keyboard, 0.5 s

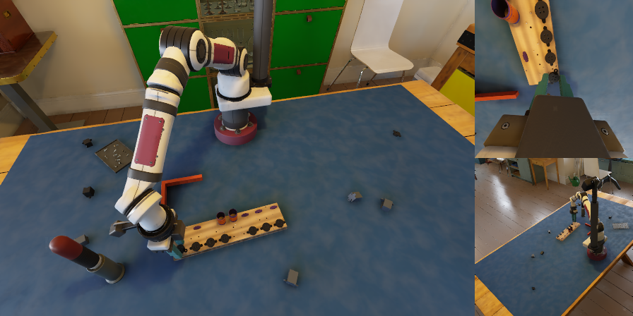R -166 568 182, 4 100 1, 1 1 -100, 22. Camera 614, -2 77 64, 100 3 0

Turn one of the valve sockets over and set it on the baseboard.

> a1 r1 e20 x3
